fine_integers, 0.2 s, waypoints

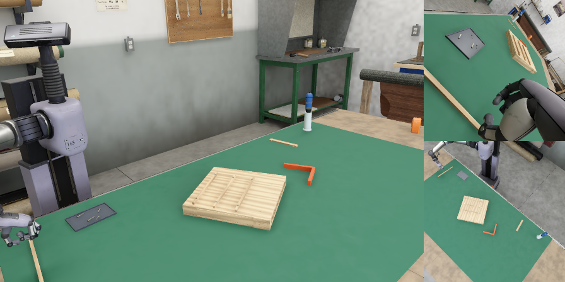R 488 -399 90, 1 0 -100, 34 94 0, 10, tips 14 24 91, 14 56 92, 5 37 62, -9 34 56. Base. Camera 1356 -668 654, -57 73 -37, 80 60 -4
48809,-39864,9043,5362,30894,59,992,1444,2359,9056,1449,5562,9153,510,3660,6198,-865,3385,5573,0,0,0

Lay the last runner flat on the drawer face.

48888,-39779,7553,5364,30900,58,983,1406,2334,8987,1481,5498,9163,508,3662,6210,-864,3384,5583,-1,13,-1
